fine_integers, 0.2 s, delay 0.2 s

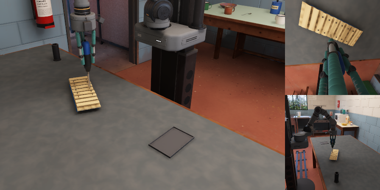R 482 -23 176, 0 0 -100, 66 -75 0, 34. Base. Camera 1081 915 612, -62 -61 -49, -71 71 1
48250,-2311,17558,-29361,-11150,-22,3450,0,0,0

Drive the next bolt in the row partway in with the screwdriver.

48239,-2311,17672,-29368,-11156,-24,2031,0,0,0
